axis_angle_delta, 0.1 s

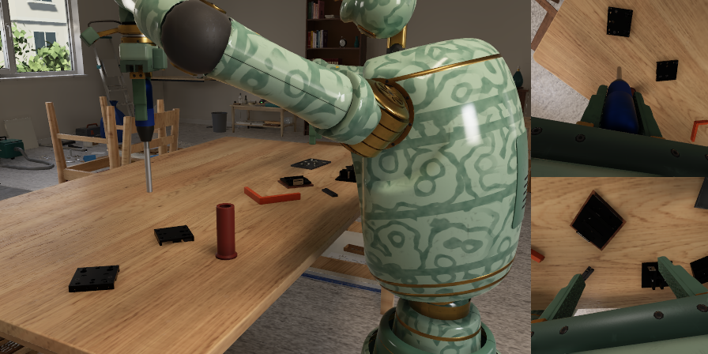R 476 -469 153, 0 0 -100, 19 -98 0, 103. L 503 331 321, 0 1 -100, 50 -87 0, 35. Base. Camera -101 1020 427, 44 -86 -25, -89 -46 0

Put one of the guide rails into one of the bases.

right position: 0.0 -0.1 0.0; rotation: 0.98 -0.13 0.12 0.1
left position: 0.0 -0.1 0.1; rotation: 1.00 -0.05 -0.04 0.1; gripper: 0.0
base: 0.0 -2.5 0.0
